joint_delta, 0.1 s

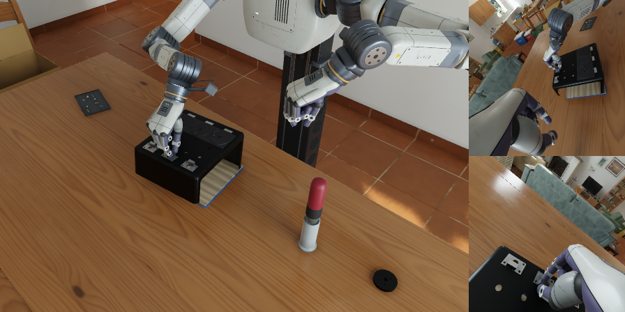R joints 52 13 -62 94 22 -81 57, 588 36 906, 3 8 -100, 99 14 4, 0, tips 15 37 124, 16 56 125, 7 45 62, -10 43 56, -22 42 51. L joints 59 87 -47 118 106 -66 -21, 440 329 1072, 0 0 -100, -64 77 0, 4, tips 16 -33 124, 16 -61 125, 6 -43 74, -10 -40 66, -22 -40 59. Torso joints 711. Base. Camera 1076 710 1611, -55 -50 -66, -67 74 0

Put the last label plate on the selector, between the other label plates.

R501500501500501499500500t500499500i500501500m500500500r500500500l500500500 L500500500500500500500501t500499500i500500500m500500500r500500500l500500499
